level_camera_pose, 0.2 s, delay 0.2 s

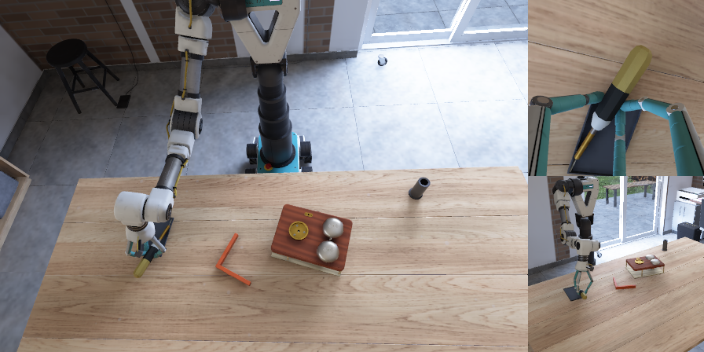R -486 1009 294, -22 96 -15, -93 -16 33, 18, tips 0 -25 198, 4 10 195, -3 10 195. Base. Camera 1808, -8 86 50, 100 9 0
R378752324478596485407484533018t500500500i500500500m500500500 B500500500

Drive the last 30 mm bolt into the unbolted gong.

R378752324491598480405497530018t500533488i479481487m520481487
